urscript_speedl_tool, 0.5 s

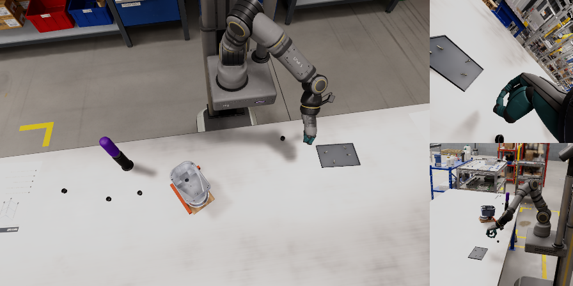R 313 808 428, 1 100 -1, -6 -1 -100, 0, tips 15 35 90, 16 46 91, 5 37 55. Base. Camera 870, -4 89 46, 100 4 0

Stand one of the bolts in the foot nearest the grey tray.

speedl(in_tool([-0.125, -0.049, 0.035, -0.01, 0.00, 0.53]), a=5)
rq_move(254)
set_thumb([0.000, 0.000, 0.000])
set_index([0.000, 0.000, 0.000])
set_middle([0.000, 0.000, 0.000])
set_base([0.000, 0.000, 0.000])
